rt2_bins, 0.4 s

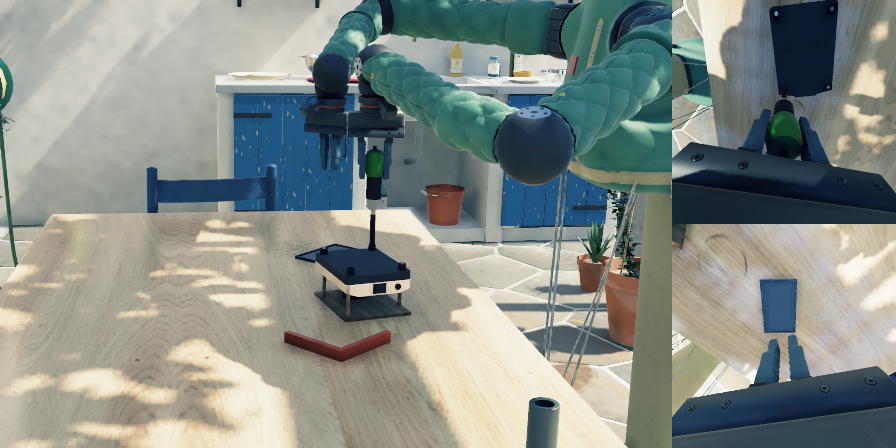R 677 -148 212, 1 0 -100, 84 -54 0, 13. L 625 137 246, 0 1 -100, 99 -10 0, 37. Camera 952 1983 593, -13 -96 -24, -99 13 2

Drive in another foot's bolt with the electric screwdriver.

0 128 128 128 128 128 128 225 128 128 127 128 128 128 254
